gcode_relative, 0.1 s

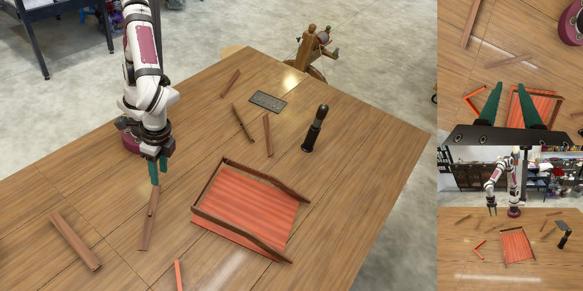R 288 -178 202, -1 0 -100, -34 94 0, 34. Camera 682 -484 829, -41 56 -72, 75 65 8

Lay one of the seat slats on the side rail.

G91 G1 X-5.2 Y-3.4 Z-22.8 A0.0 B0.1 C2.9 S34.2
